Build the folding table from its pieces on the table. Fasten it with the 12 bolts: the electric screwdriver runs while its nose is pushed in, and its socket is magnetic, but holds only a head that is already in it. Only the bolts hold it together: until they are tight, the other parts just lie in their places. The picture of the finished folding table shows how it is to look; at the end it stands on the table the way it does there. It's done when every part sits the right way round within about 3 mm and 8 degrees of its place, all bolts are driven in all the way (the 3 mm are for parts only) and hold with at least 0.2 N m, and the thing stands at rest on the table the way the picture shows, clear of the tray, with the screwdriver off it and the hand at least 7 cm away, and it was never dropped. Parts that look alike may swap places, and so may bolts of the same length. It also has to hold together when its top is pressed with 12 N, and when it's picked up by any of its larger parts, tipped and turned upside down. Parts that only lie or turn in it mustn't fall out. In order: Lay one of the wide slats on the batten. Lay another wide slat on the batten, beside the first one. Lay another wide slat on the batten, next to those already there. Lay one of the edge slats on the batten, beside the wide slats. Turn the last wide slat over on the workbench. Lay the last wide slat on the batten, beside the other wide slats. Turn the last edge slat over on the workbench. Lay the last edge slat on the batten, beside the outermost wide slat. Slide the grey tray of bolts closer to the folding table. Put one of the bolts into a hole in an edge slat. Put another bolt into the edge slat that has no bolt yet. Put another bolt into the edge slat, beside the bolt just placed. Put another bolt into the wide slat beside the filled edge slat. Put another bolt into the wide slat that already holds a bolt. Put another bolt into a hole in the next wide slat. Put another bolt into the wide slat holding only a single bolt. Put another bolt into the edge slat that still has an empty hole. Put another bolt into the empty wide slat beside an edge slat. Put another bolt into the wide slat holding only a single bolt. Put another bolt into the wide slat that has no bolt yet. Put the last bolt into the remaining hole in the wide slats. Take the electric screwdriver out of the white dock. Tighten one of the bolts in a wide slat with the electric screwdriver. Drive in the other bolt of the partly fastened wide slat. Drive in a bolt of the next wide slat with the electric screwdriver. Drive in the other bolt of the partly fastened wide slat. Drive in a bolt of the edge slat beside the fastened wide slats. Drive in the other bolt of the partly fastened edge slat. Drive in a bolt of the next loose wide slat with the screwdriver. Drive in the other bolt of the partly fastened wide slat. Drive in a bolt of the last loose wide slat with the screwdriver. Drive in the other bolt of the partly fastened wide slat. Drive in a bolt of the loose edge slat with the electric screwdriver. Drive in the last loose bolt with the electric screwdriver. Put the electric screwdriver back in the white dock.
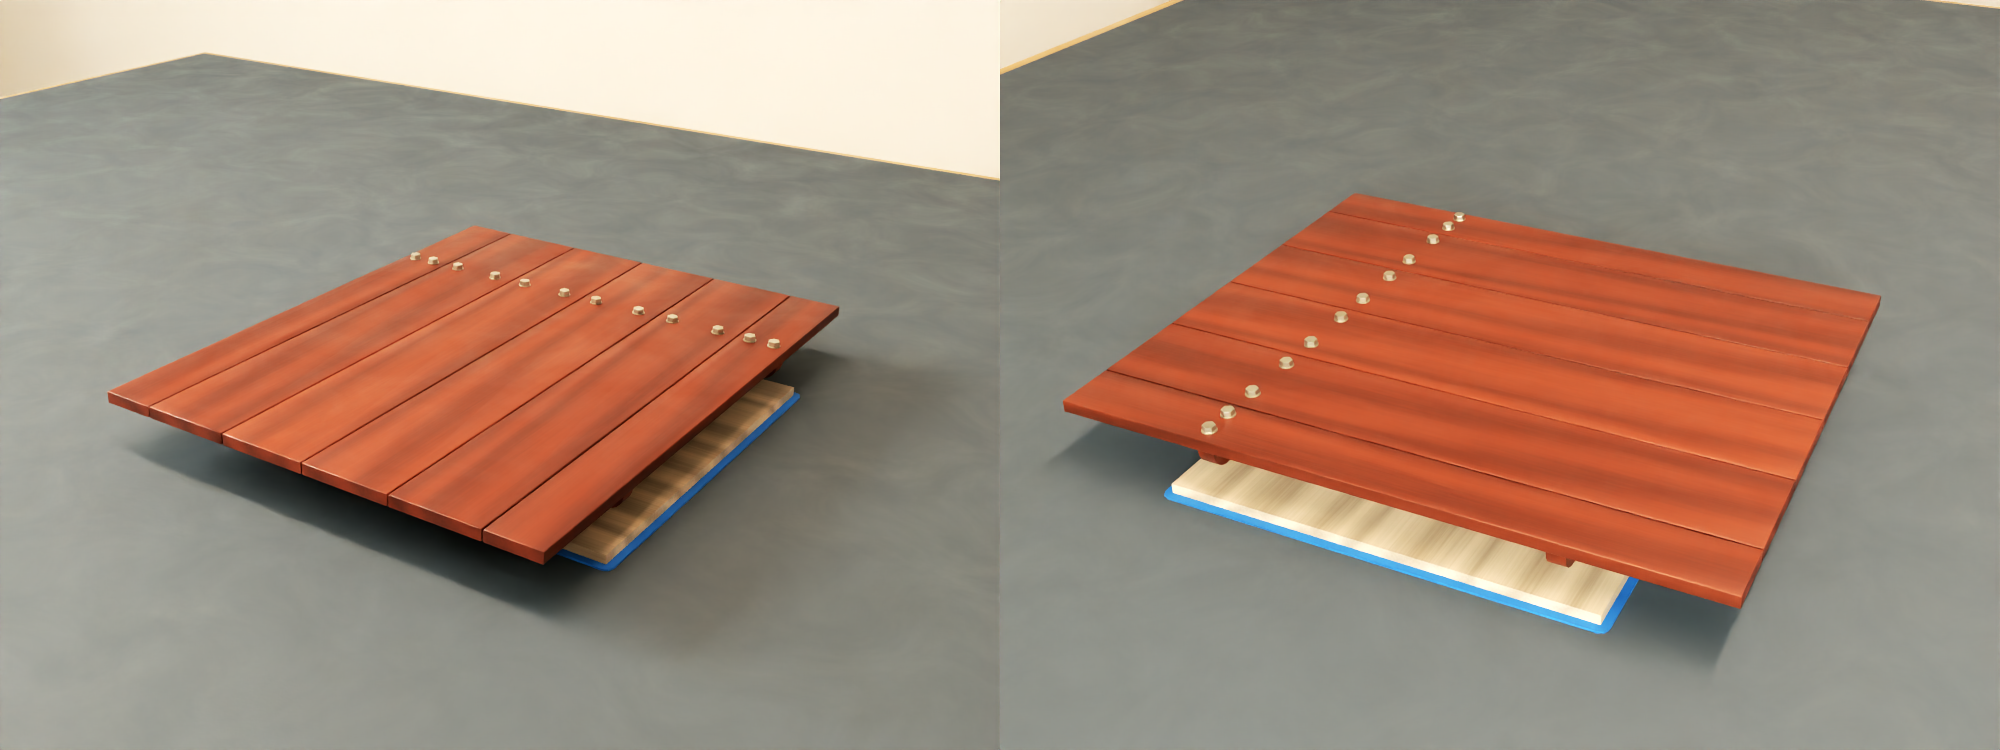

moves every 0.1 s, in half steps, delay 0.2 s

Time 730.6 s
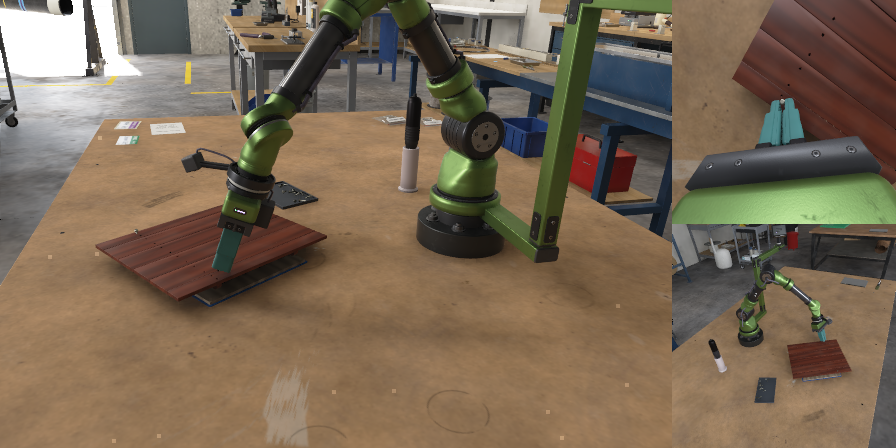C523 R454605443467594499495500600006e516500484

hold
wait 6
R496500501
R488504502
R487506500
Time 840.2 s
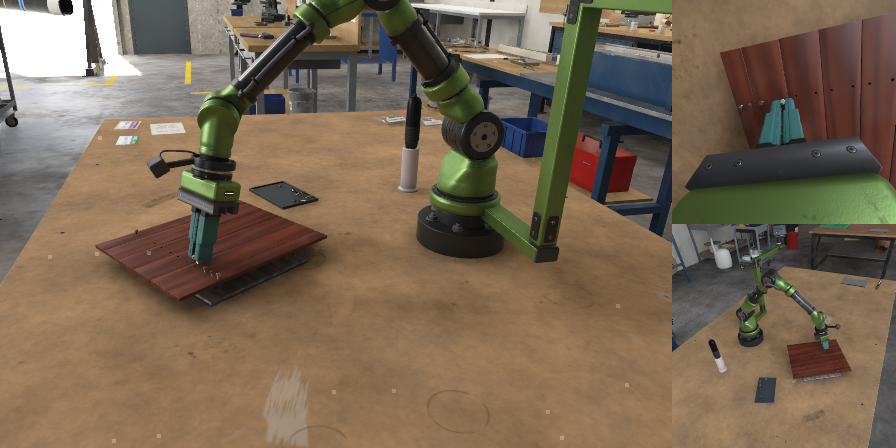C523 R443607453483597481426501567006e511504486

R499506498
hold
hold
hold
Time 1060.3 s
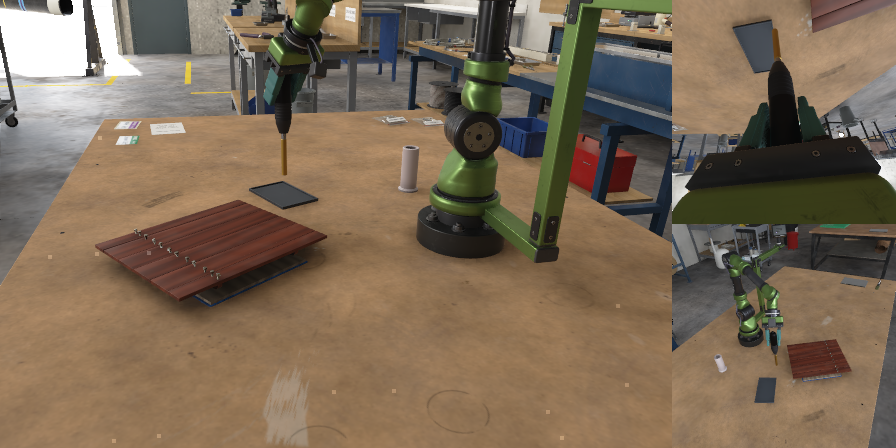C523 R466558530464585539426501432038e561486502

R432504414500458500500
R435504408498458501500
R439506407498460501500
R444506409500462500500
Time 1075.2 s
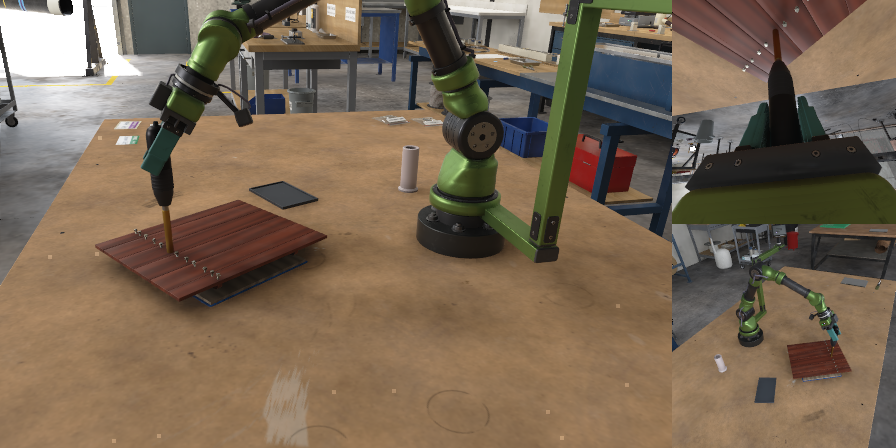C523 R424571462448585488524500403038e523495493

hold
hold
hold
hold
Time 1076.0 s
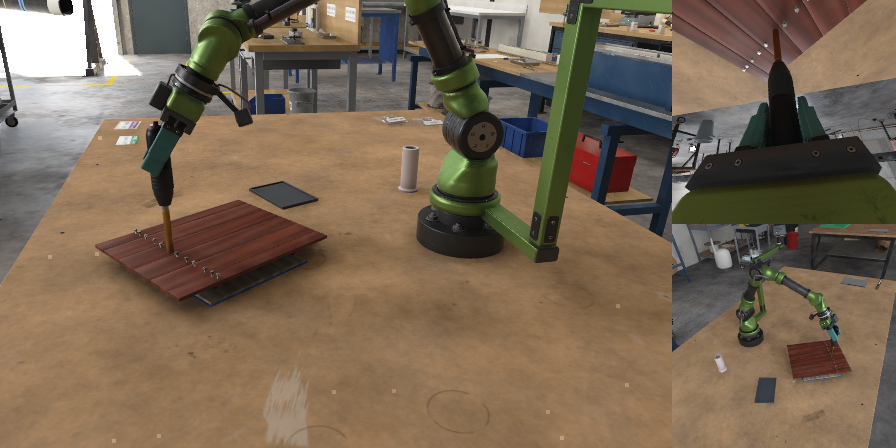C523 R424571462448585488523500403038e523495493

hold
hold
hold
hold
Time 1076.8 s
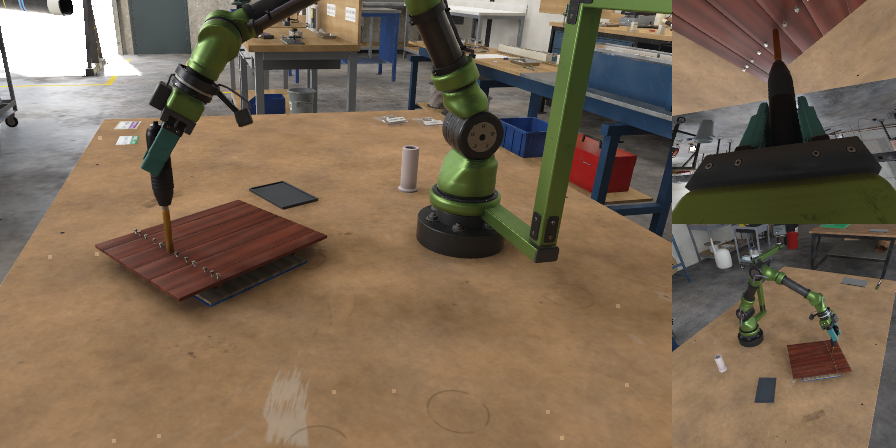C523 R424571462448585488523500403038e523495493

hold
hold
hold
hold
hold
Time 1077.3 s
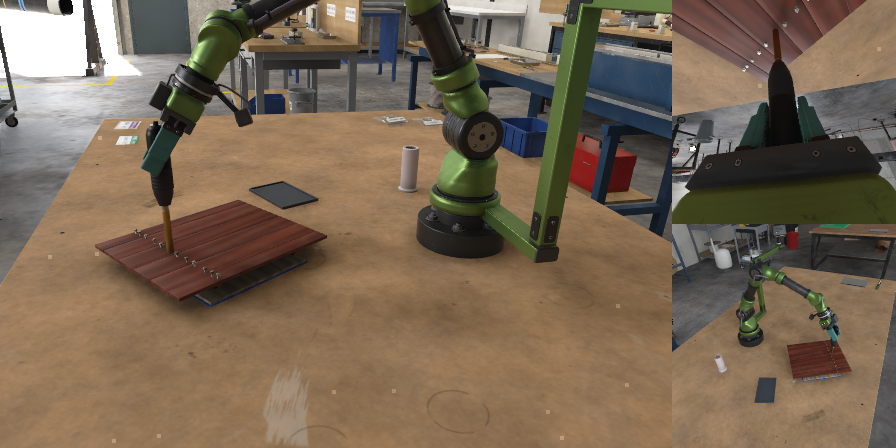C523 R424571462448585488523500403038e523495493

hold
hold
hold
hold
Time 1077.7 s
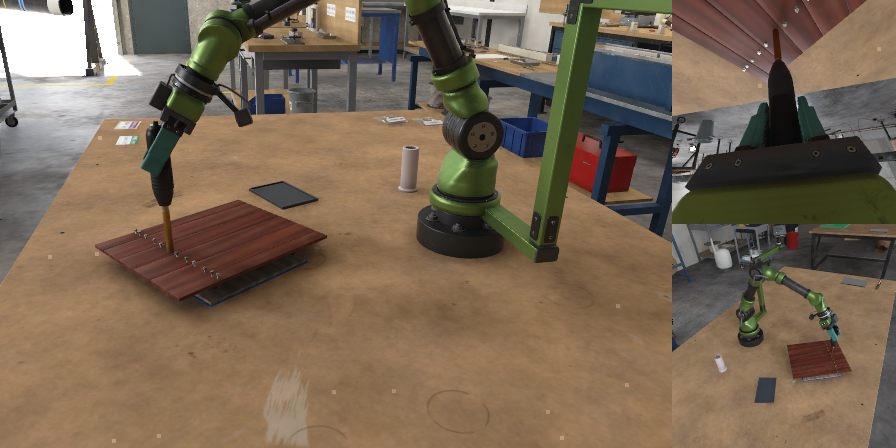C523 R424571462448585488524500403038e523495493

hold
hold
hold
hold
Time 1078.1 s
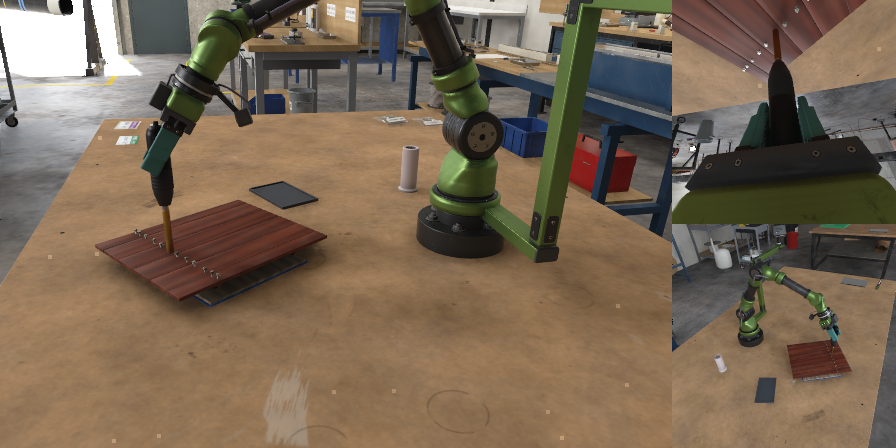C523 R424571462448585488524500403038e523495493

hold
hold
hold
hold
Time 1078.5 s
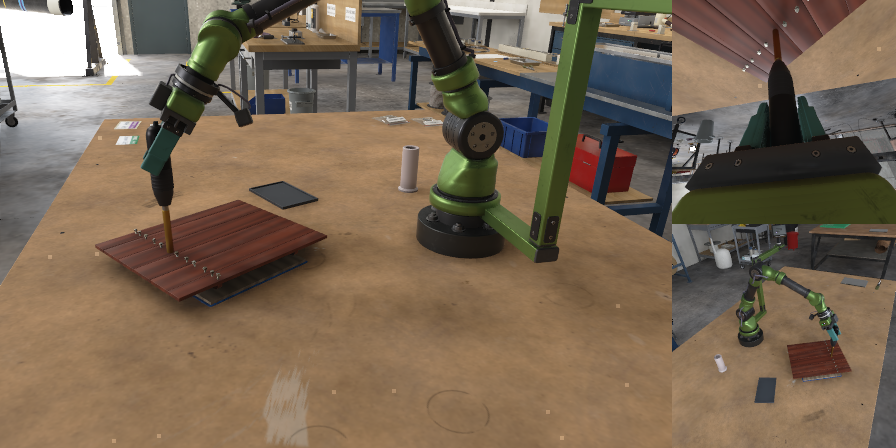C523 R424571462448585488523500403038e523495493

hold
hold
R499502498
R500490497
R502480499
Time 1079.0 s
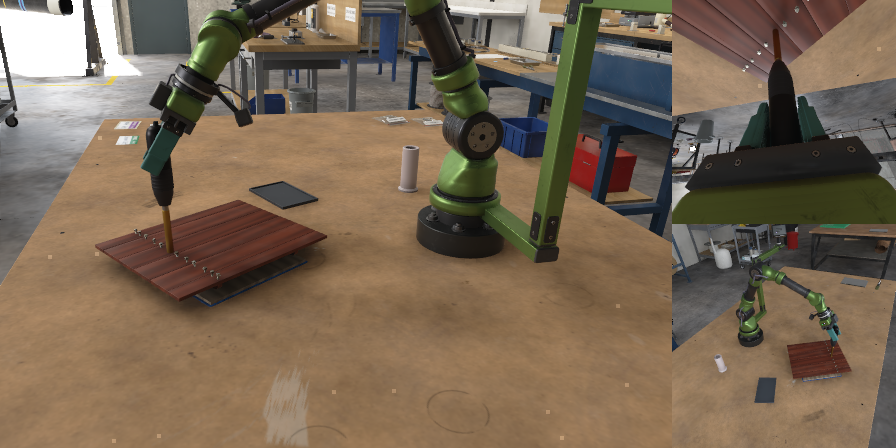C523 R424571462448585488523500403038e523495493

R500472500
R489474509
R475488523
R475500526
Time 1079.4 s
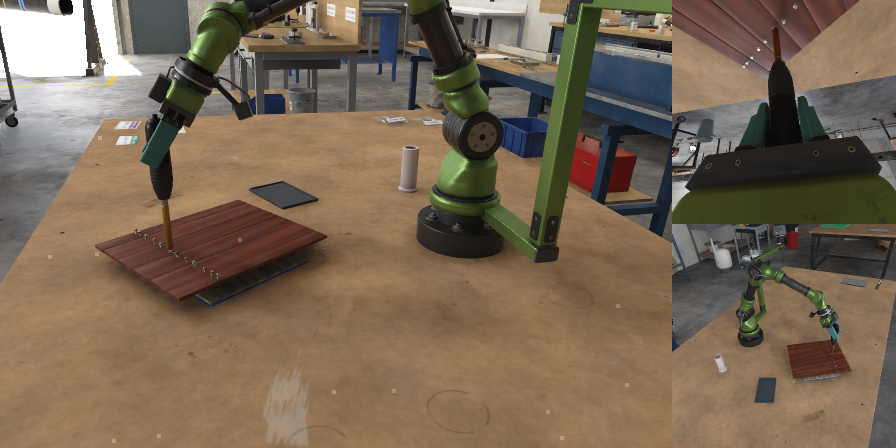C523 R424568462449585487523500403038e524495493

R480504517
R489504509
R495504504
R500506500
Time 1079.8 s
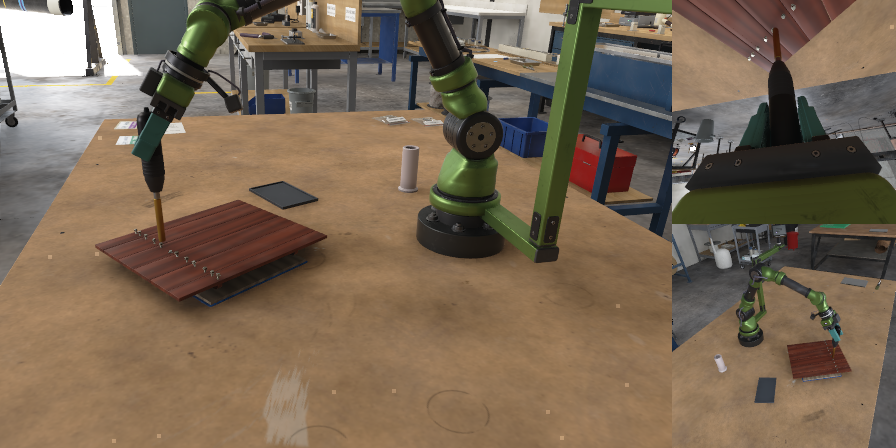C523 R419567466449585487524500403038e521496494

R500506500
R500506500
R500506500
R501510502
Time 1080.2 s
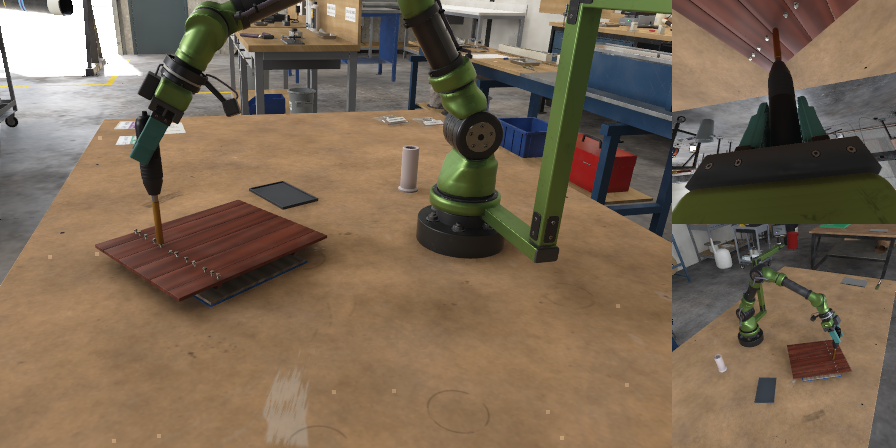C523 R419568466448585487523500403038e520497494

R500512500
R500512500
R502514499
R503514497
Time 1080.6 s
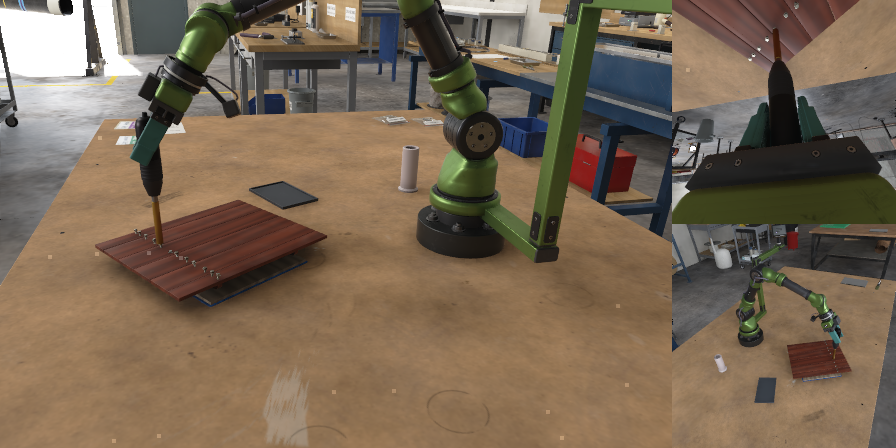C523 R419569466448585487524500403038e520497494

R502514496
hold
R499516498
hold
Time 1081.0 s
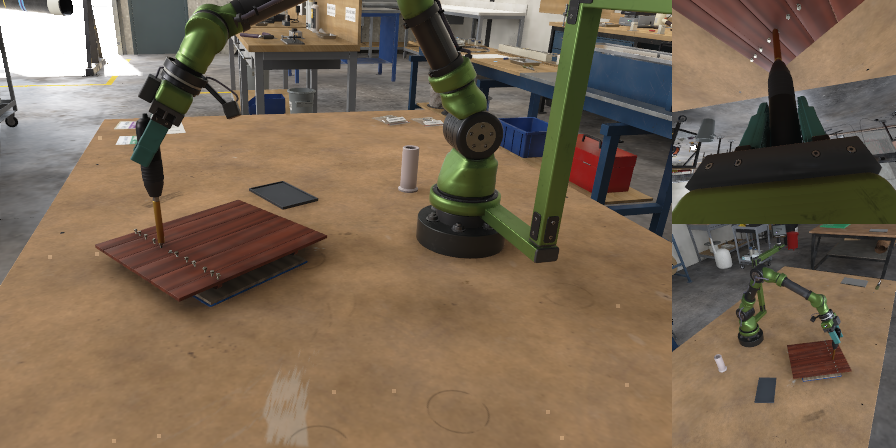C523 R419570467449585488523501403038e520497494

hold
hold
hold
hold
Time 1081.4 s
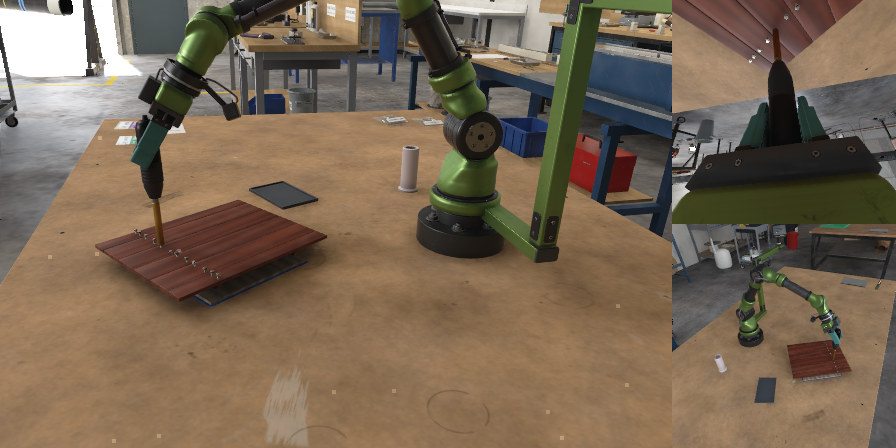C523 R419570466449585487524500403038e519497494

hold
hold
R501512502
hold
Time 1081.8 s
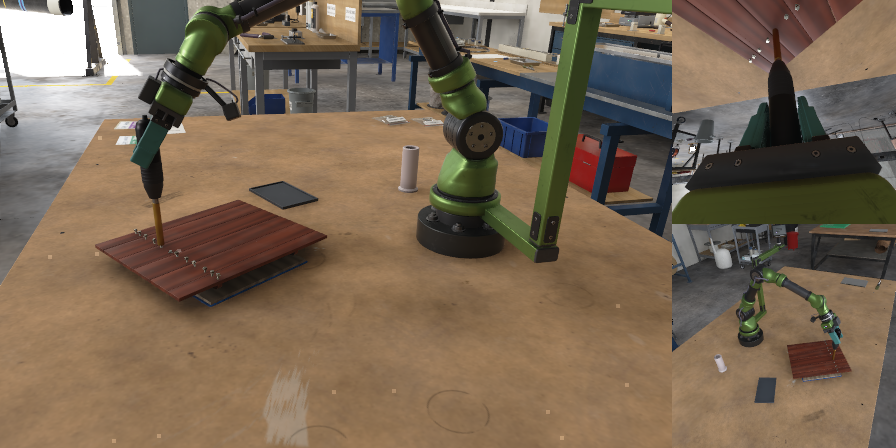C523 R419570466449585487523500403038e519497494

hold
hold
hold
hold
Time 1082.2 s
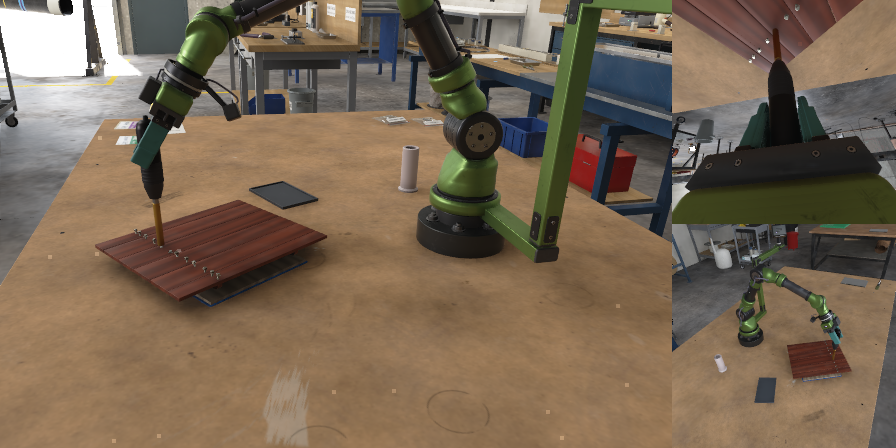C523 R419570467448585487524500403038e519497494

hold
hold
hold
R502510499
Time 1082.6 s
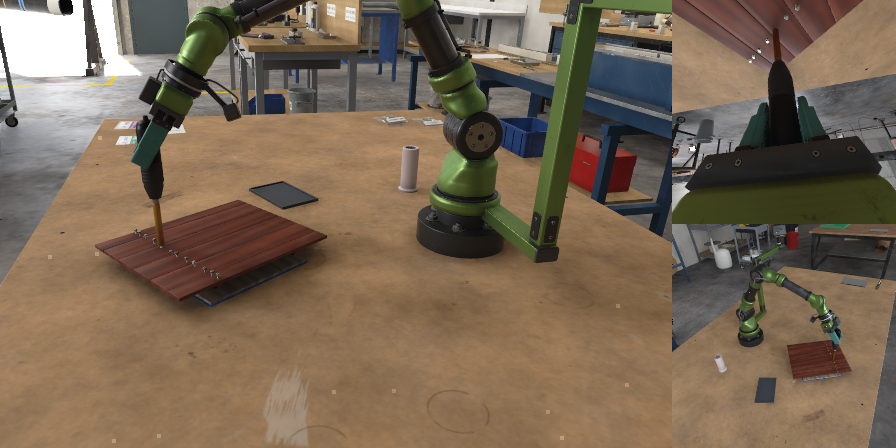C523 R419570467448585487524500403038e519497494

hold
hold
R502512499
hold
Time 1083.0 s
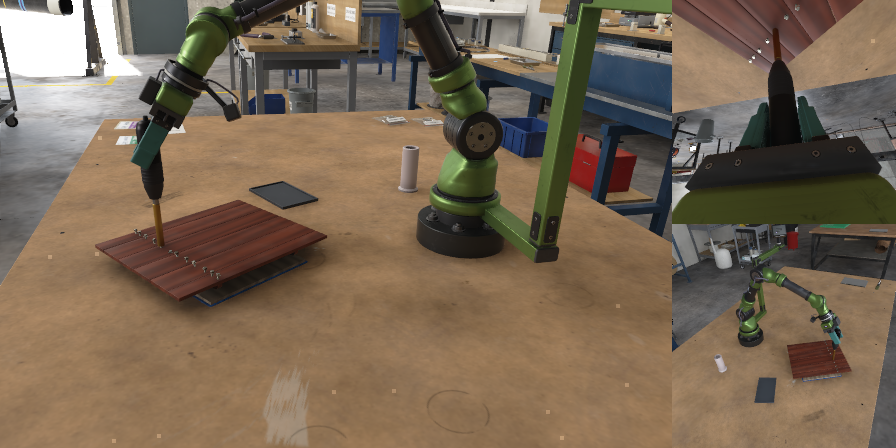C523 R419570466448585487523500403038e519497494

hold
hold
hold
R502512499
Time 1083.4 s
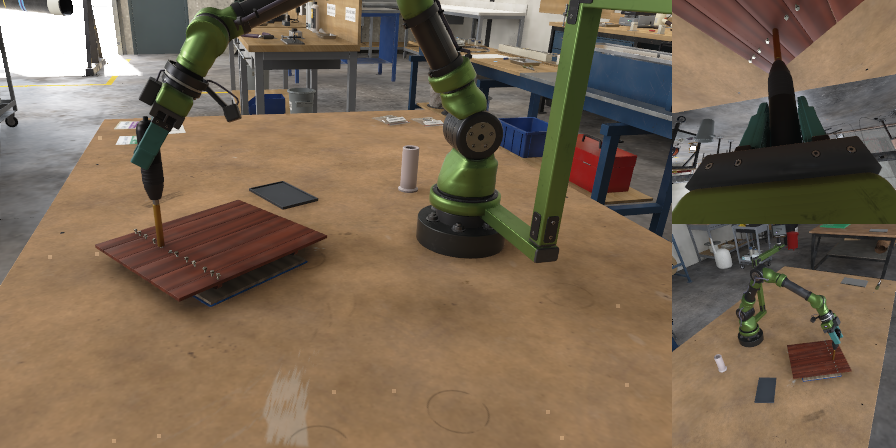C523 R419571466448585488523500403038e519497494

hold
hold
R503512500
hold
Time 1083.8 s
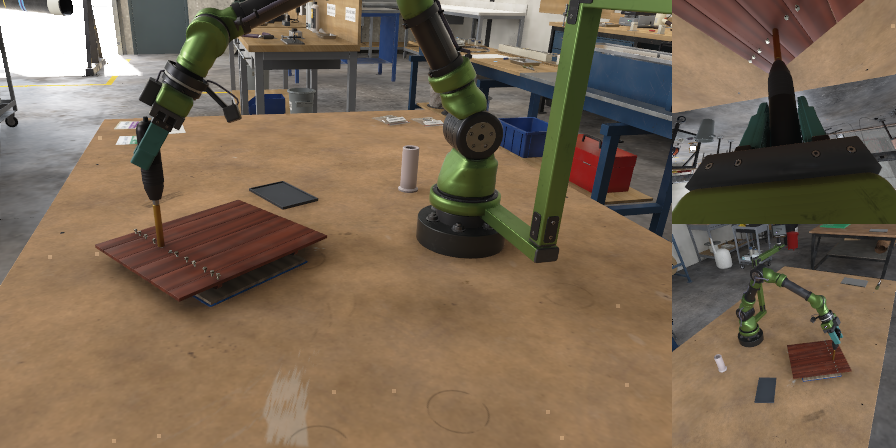C523 R419571466448585488523500403038e519497494

R500512500
hold
hold
hold
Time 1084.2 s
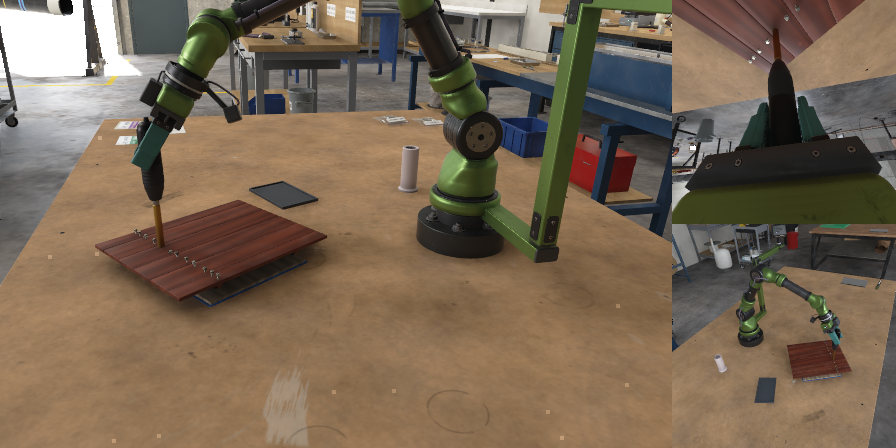C523 R419571466448585487523500403038e519497494

R501512502
hold
hold
hold
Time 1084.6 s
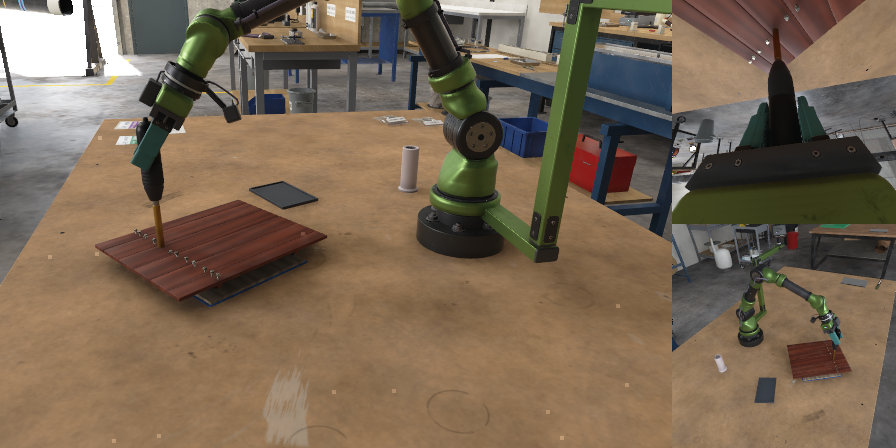C523 R419571466448585487523500403038e519497494

hold
hold
hold
hold
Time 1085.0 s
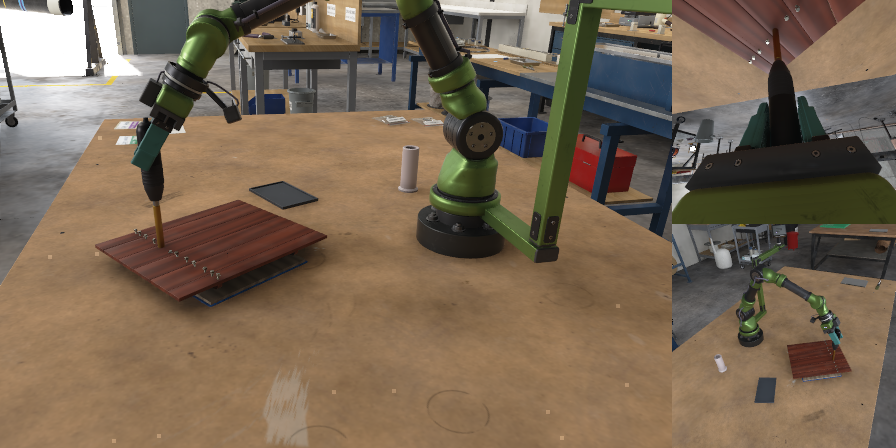C523 R419571466448585487524500403038e519497494

R501512502
R501512502
hold
hold
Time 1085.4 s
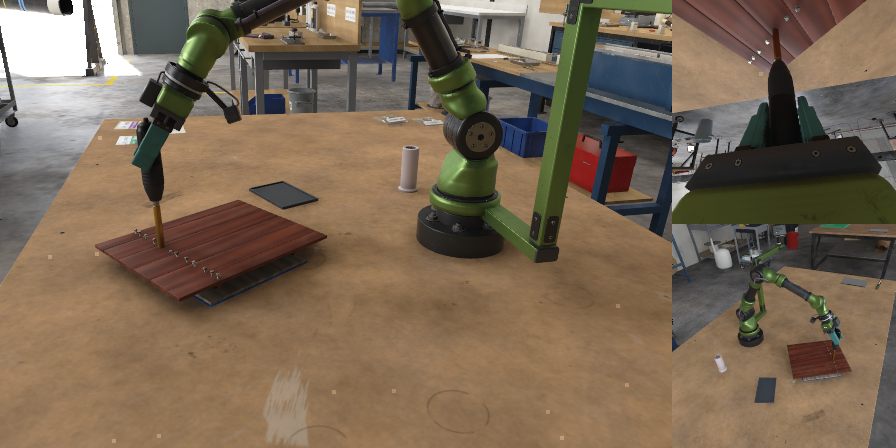C523 R419571466448585487524500403038e519497494

hold
hold
hold
hold
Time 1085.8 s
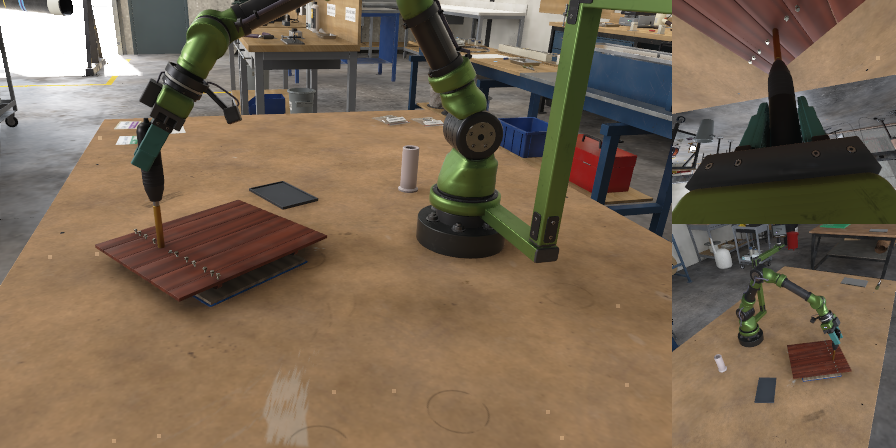C523 R419571466448585487524500403038e519497494

hold
hold
R500506500
R500494500
R500484503
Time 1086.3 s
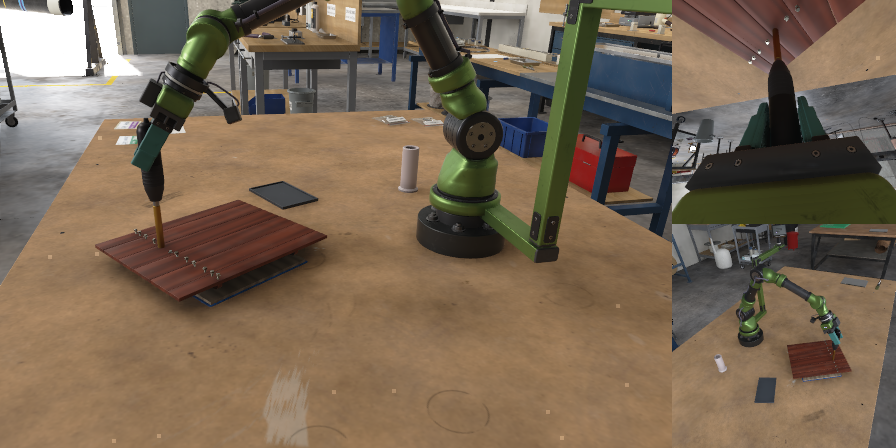C523 R419571466448585487524500403038e519497494

R494476508
R486470514
R480486517
R480500517
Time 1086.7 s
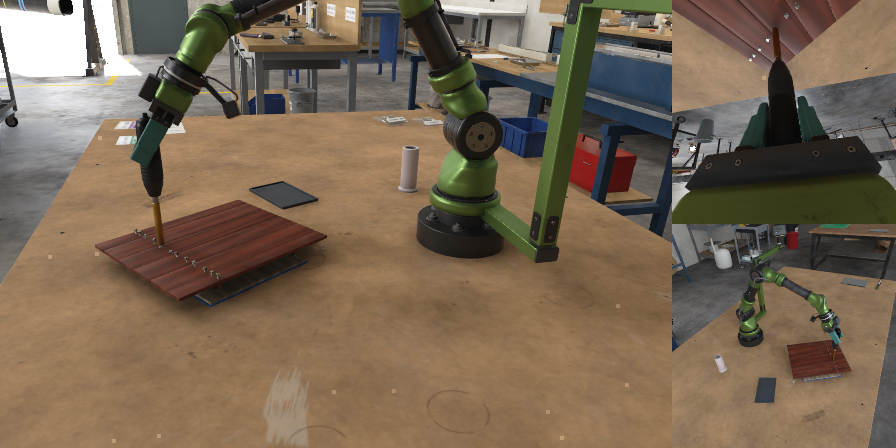C523 R418568467448585487523500403038e520497495

R489508509
R497506503
R501506502
R501506502
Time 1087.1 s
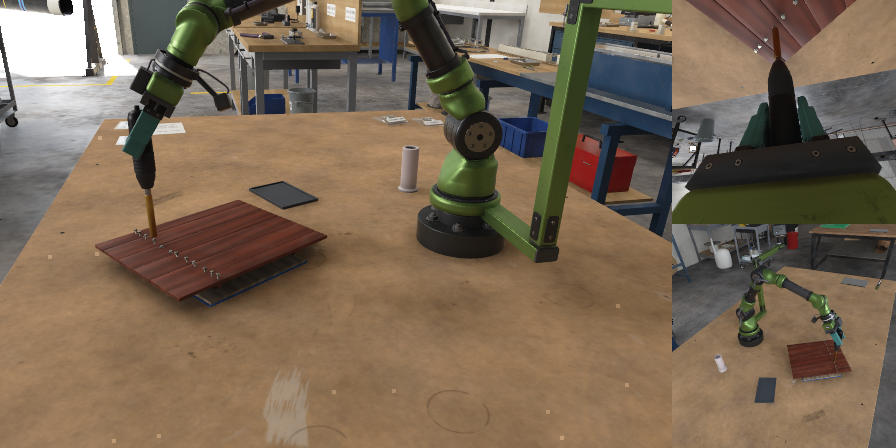C523 R415567470449585487524500403038e517498496

R503506500
R504506499e498502507
R503504500
R503508500
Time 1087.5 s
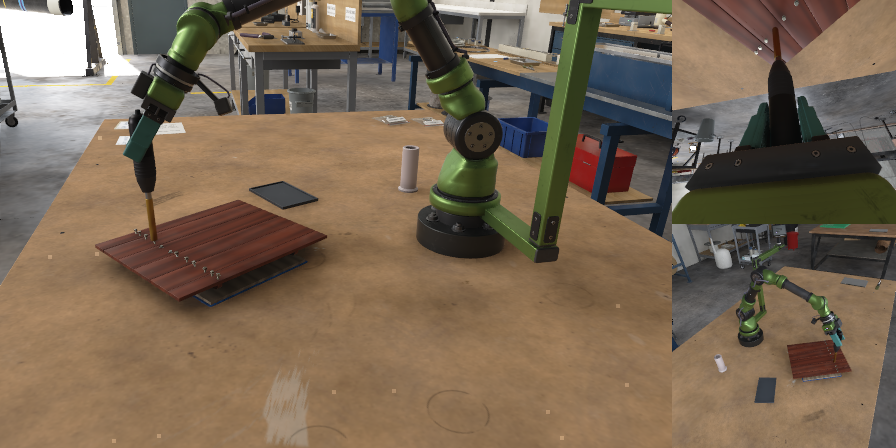C523 R415569470448585487523500403038e517498496

R501510502
R500510500
R498512501
R498512501
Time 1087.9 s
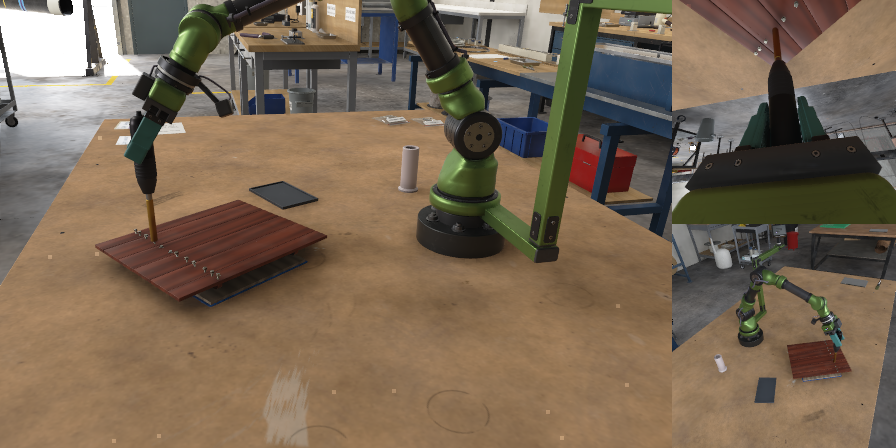C523 R415569470448584487523500403038e517498497

R500512503
R500512503
hold
hold
